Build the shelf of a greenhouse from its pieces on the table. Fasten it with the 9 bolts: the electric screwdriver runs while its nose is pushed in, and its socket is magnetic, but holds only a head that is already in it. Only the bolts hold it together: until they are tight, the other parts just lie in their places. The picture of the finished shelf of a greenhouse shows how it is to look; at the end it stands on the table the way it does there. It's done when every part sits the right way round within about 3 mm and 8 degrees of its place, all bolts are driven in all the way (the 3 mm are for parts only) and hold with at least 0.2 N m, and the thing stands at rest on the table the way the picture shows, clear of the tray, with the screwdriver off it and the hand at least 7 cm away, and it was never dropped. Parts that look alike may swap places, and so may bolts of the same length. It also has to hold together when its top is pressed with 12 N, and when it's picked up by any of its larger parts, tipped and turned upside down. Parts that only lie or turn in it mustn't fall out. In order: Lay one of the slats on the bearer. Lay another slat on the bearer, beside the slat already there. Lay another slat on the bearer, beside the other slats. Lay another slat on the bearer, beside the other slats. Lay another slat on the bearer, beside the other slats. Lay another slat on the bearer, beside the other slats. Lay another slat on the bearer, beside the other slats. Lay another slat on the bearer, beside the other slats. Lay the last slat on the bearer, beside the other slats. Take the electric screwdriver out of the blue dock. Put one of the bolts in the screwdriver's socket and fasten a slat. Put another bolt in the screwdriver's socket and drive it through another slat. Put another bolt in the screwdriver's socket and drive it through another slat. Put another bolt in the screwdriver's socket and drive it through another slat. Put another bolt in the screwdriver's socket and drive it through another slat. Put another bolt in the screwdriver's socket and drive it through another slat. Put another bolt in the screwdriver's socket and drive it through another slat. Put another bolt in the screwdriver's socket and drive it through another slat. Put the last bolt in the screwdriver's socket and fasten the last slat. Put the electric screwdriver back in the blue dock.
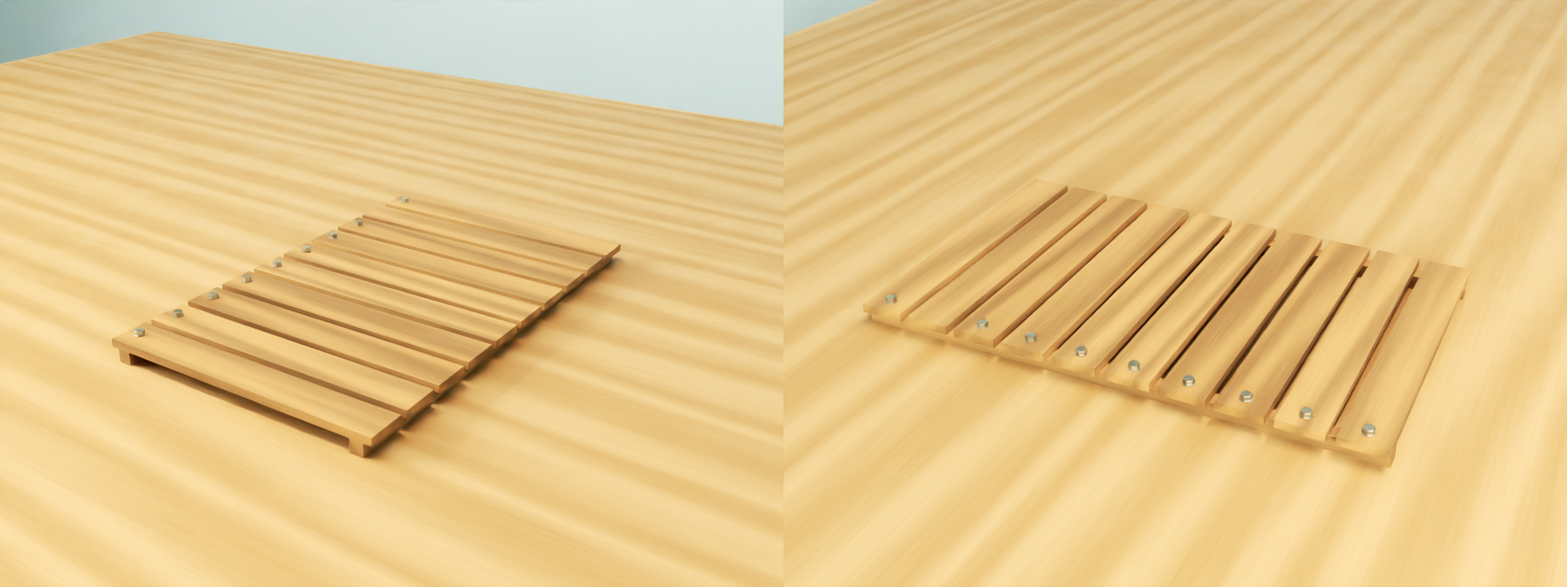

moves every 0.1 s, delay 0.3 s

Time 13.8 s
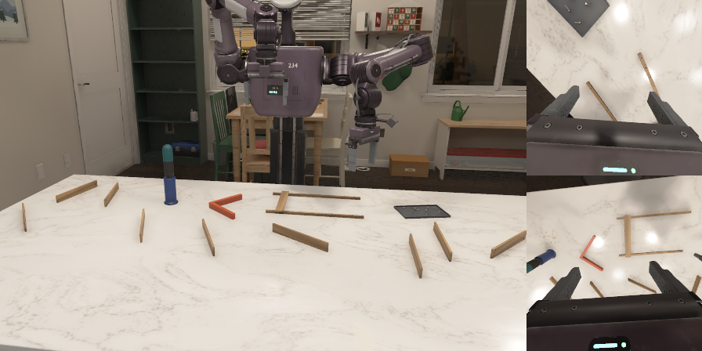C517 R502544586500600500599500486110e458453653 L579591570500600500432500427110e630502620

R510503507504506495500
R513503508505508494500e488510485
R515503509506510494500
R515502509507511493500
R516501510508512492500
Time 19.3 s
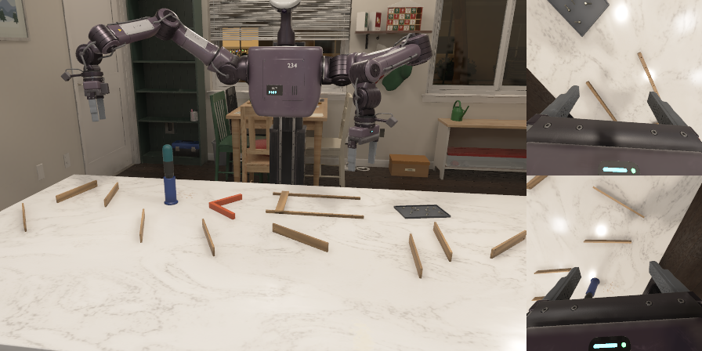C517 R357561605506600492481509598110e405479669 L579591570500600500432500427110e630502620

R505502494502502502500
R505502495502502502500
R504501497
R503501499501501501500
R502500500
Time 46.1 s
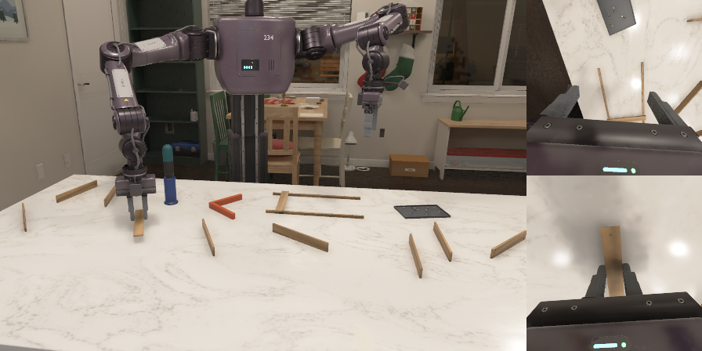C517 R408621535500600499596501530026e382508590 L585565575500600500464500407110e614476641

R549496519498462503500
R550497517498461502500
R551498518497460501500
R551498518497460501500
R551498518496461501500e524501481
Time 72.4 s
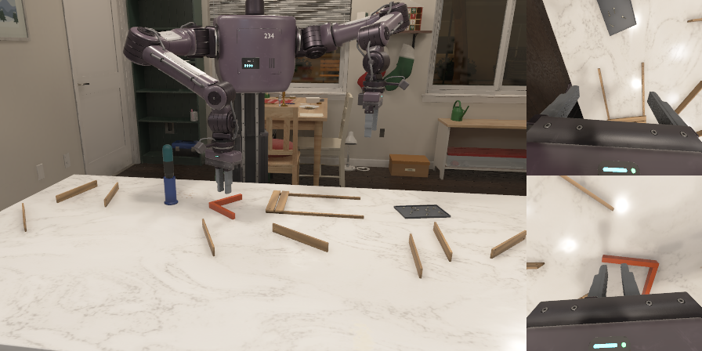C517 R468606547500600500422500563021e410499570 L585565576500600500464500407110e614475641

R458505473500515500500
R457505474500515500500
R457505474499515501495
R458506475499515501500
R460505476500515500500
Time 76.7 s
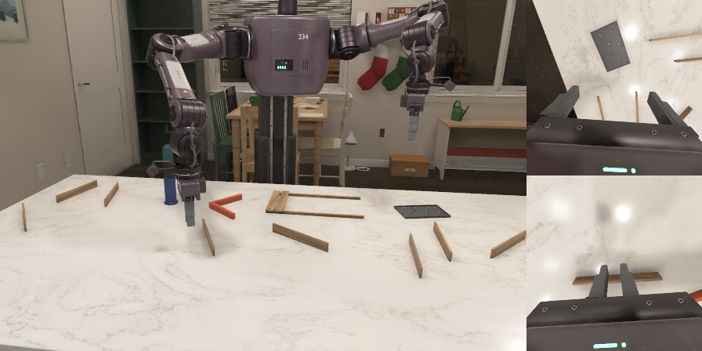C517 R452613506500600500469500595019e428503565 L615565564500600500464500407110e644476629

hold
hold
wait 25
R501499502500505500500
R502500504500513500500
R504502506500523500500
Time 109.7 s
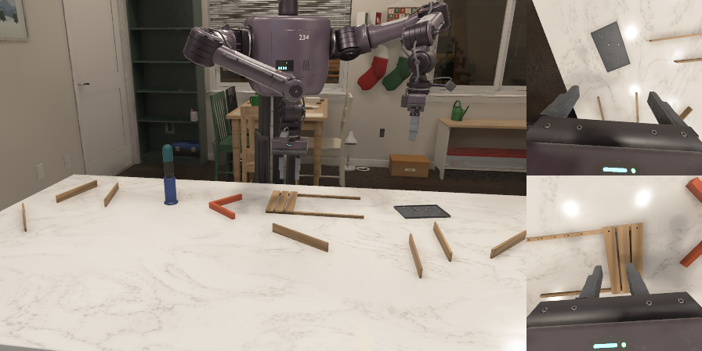C517 R521602569500600500402500518034e457499554 L615565564499600500464500407110e644476629

R486508452500512500495
R485506451499512500500
R486507452499511499495
R487507452499511499500e508503498
R488507452499511500500
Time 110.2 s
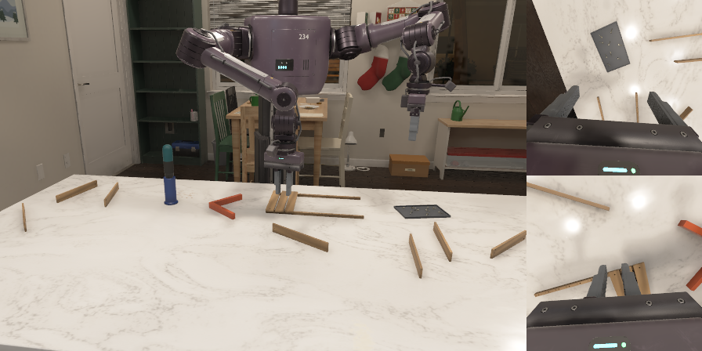C517 R515607543499600501407499538023e452500555 L615565564500600500464500407110e644476629

R489507452500511500500
R489507455500511500500
R488506458499511500500
R490505468499508500500
R493503479499505500500
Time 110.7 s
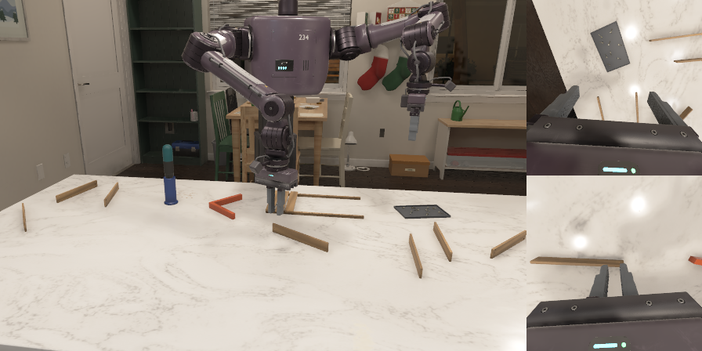C517 R509611519500600501416500555018e456503554 L615565564500600500464500407110e644476629

R497501491
R499499498
R499499501
hold
hold
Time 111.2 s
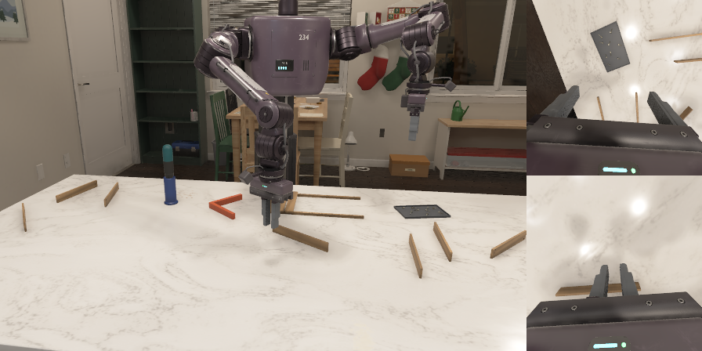C517 R506613503500600500424500565018e465507554 L615565564500600500464500407110e644476629

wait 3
B502506500
B507517500
B511527500
B512529500
B509521500
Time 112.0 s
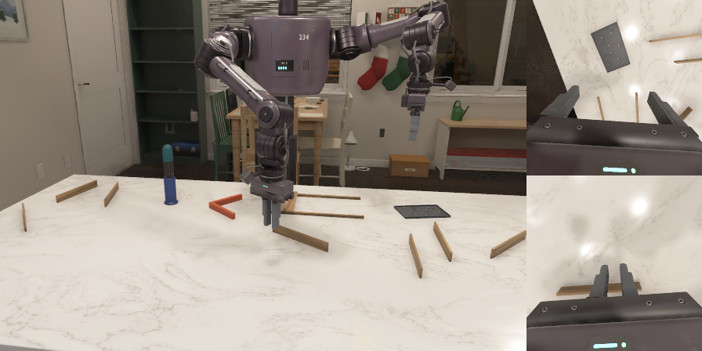C517 R506613503500600500424500565018e465507554 L615565564500600500464500407110e645476629

hold
hold
hold
hold
hold
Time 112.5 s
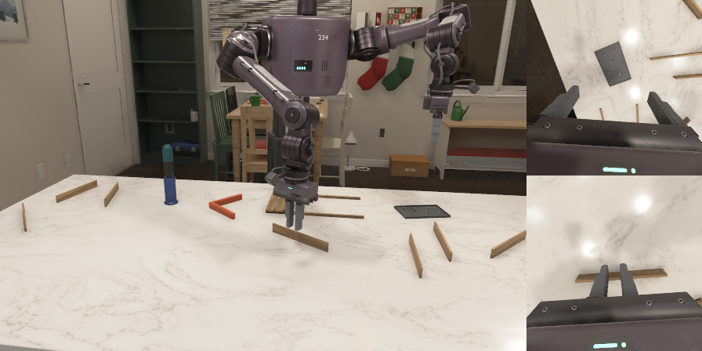C517 R521614501499600500424499565018e478507552 L630566562499600500464500407110e657476627

hold
hold
hold
hold
hold
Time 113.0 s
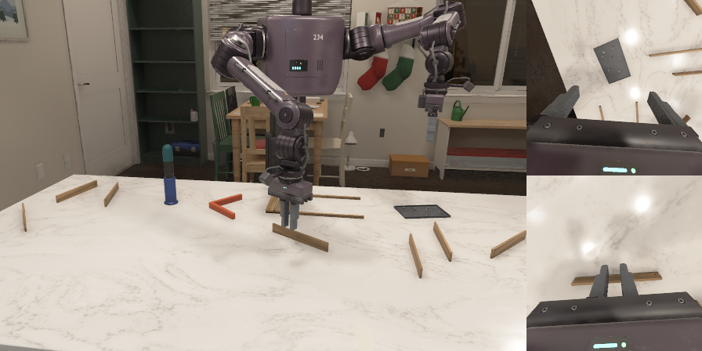C517 R518614501500600500424500565018e477507552 L628565562499600500464500407110e656476627

hold
hold
hold
hold
hold
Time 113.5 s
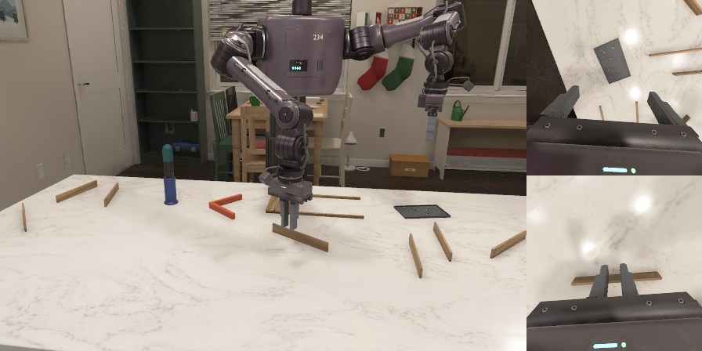C517 R518613501500600500424500565018e477507552 L627565562500600500463500407110e656476627

hold
hold
hold
hold
hold
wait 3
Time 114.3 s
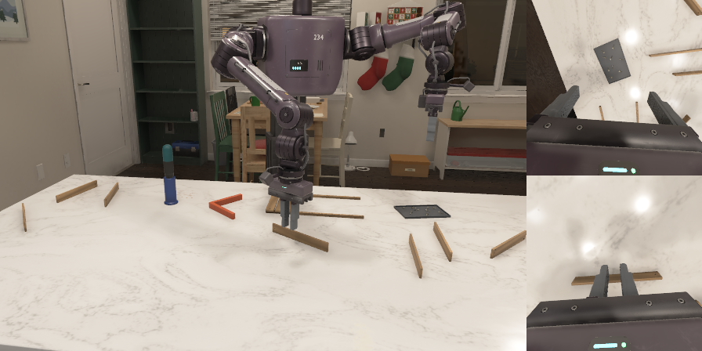C517 R518613501500600500424500565018e477507552 L627565562500600500463500407110e656476627

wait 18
R500500503500505500500
R500500506500514500500
R500501509500525500500
R501502511500535500500
R501503512500540500500
R500503513500541500500
R501503513500541500500
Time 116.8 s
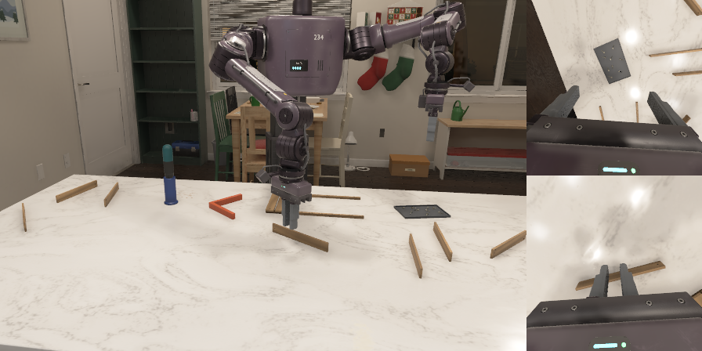C517 R519614503500600500445500583018e475508552 L628565562499600500463500407110e656476627

R501503514500541500500
R501503514500541500500e495509503
R501502513500541499500
R501502511500536499500
R500502509500527500500
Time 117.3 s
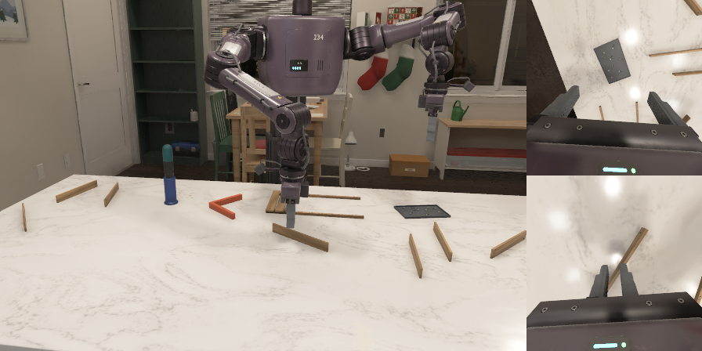C517 R520616510499600500520500598018e470515554 L627565562499600500463500407110e656476627

R499506506500516500500
R500512503500507500500
R500514502
R501511503
R502507504
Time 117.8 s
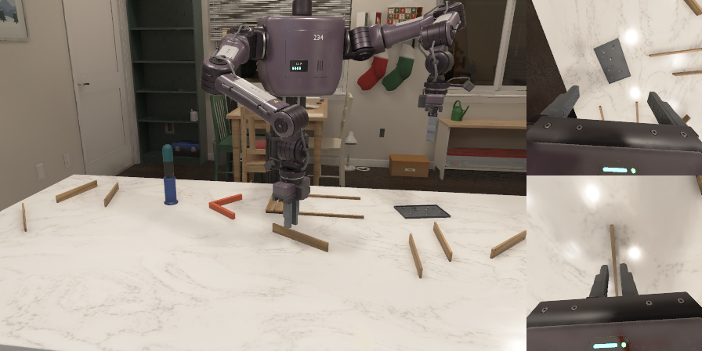C517 R520618514500600500564500577018e466519556 L627565562500600500463500407110e656476627

R504503505
R504501506
R503500506500500500505
R502501504
R501503503500500500513
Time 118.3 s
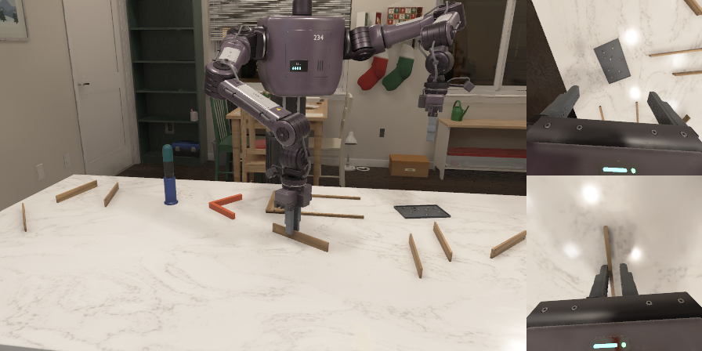C517 R522624516500600500565500576018e469522557 L627565562500600500463500407110e656476627

R499504502
R498504501500500500518
R499504502
R500504502
R500504502
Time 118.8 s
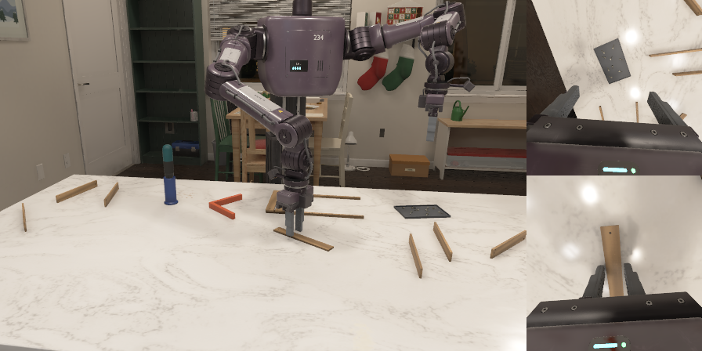C517 R522625517499600500565500576036e469523557 L628565562499600500463500407110e656476627

R500503501500500499495
R500502501
hold
R499501501500499500495
hold
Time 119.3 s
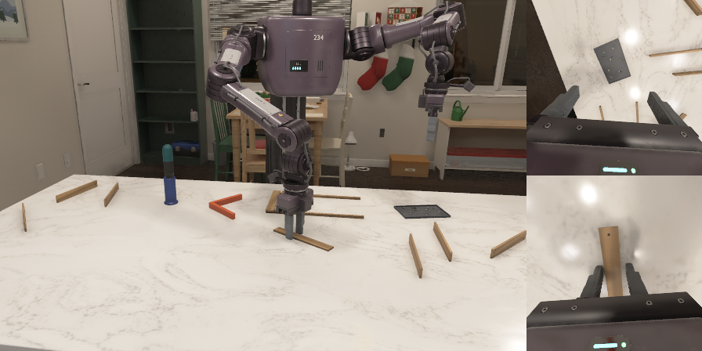C517 R523627517500600500565500576036e470524557 L627565562500600500463500407110e656476627

R500501501500500500495
hold
hold
hold
hold
hold
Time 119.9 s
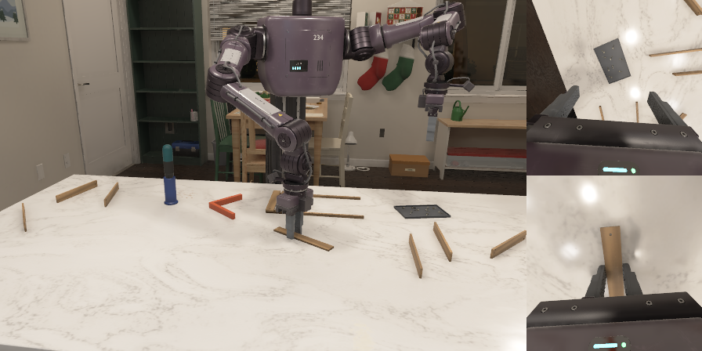C517 R523628517500600500565500576026e470524557 L627565562500600500463500407110e656476627

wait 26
R499498501
R499493501
R500483504500497500500
R501474509501492499500e492485496
R501473517502482499500 L499499502
R503476527503471499500
R506483535504462499500
R507491539505457499500
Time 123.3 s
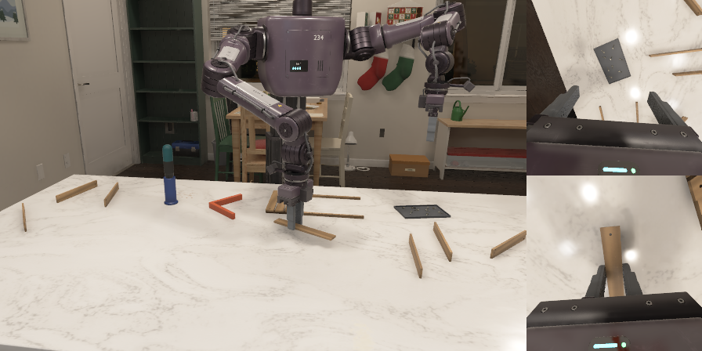C517 R523620519501600501558499582026e467521556 L628565562500600500463500407110e656476627

R507496541506455499500
R507499542506454500500e512494496
R508499542505454501500e520489493
R507498541505454502500e526485492
R506499540505454503500
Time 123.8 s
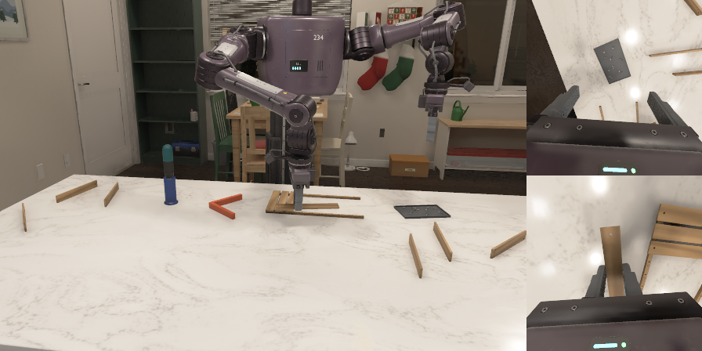C517 R526614539498600510485490598026e463515555 L627565562500600500463500407110e656476627

R506500539504454504500e535486494
R504502537503457504500e538486496
R503504532502462504500
R503507525502471503500
R501509515501482502500
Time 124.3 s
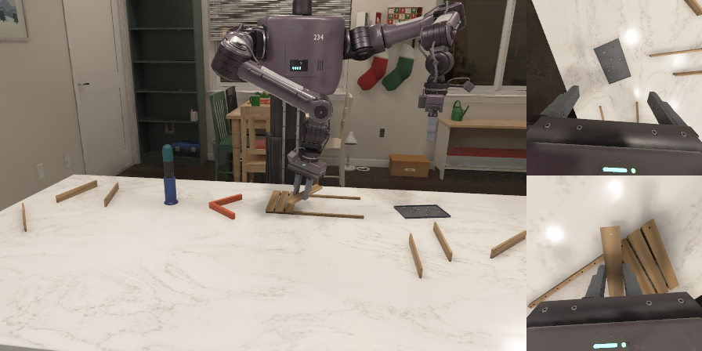C517 R530614561483598510416480550026e477508552 L628565562500600500463500407110e656476627

R499508508500492501500
R499506504500497500500
R499503501
hold
hold
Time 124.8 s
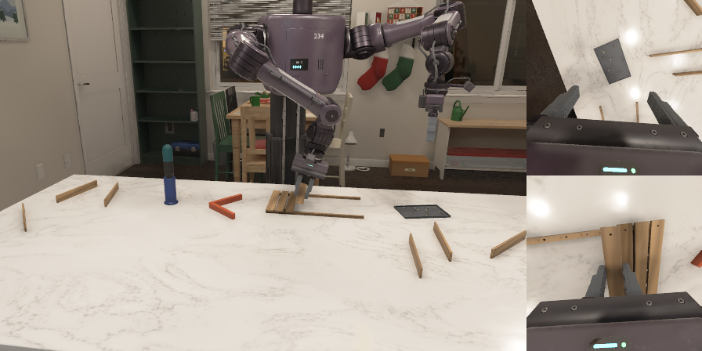C517 R531618571475597504404475514026e489508553 L628565562500600500463500407110e656476627

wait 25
R499500501
R499504501500500499500
R498509501
R498510501
R499508501499500499500
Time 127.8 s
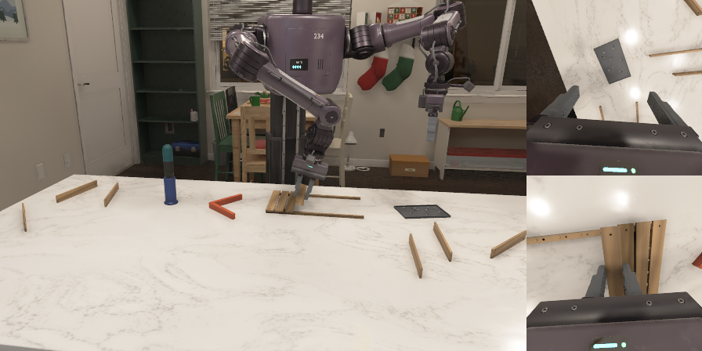C517 R531618571476597504404475513026e489509553 L628565562499600500463500407110e656476627

R500506501
R499504501
R499503501
R499502501
R499501501
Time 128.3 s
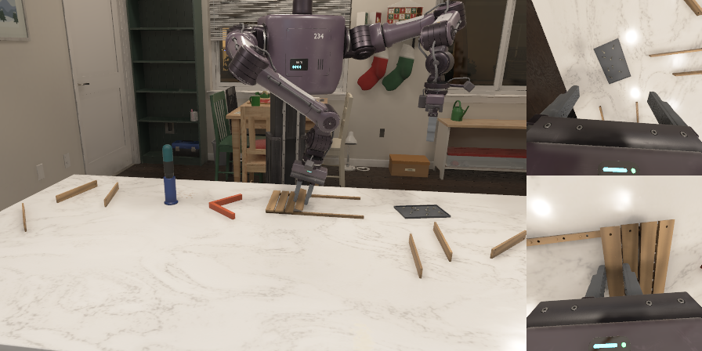C517 R531623571477597503404477514026e489512554 L628565562499600500463500407110e656476627

R499501501
R499501501
R499501501
R499501501
hold
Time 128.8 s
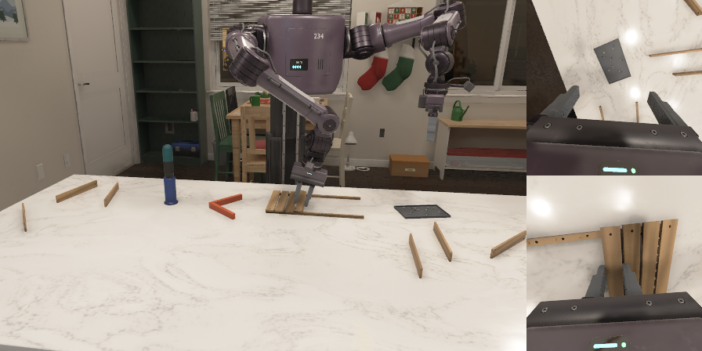C517 R531624571477597503404477514026e490513554 L628565562499600500463500407110e656476627

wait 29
R498500501500501500515
R498500501500501500504
hold
hold
R500498500500500500495
R500494500
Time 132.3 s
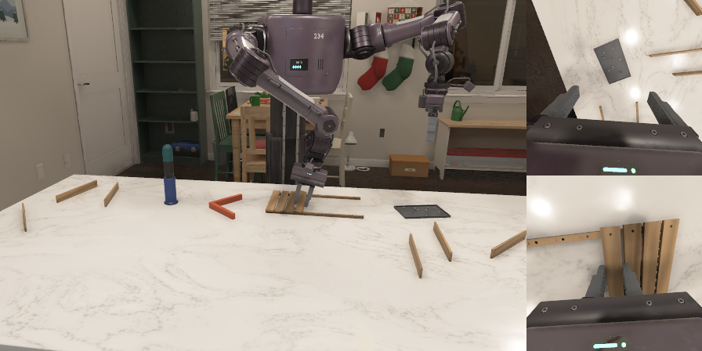C517 R531625571477597503404477514028e489513554 L628565562499600500463500407110e656476627

R499487501
R498476501500500499500
R499467501499500495508e483477494
R497461502498500489500
R495461504498500486500
